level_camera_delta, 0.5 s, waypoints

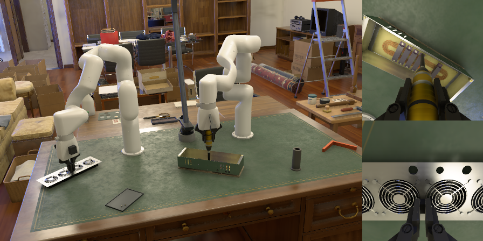R -585 804 1542, 0 100 0, 66 0 76, 7. L 98 676 1533, 0 100 -1, -99 0 -17, 32. Camera 856, -2 36 93, 100 5 0

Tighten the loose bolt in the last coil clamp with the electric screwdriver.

R500500500500500500493 L499495499500500500468
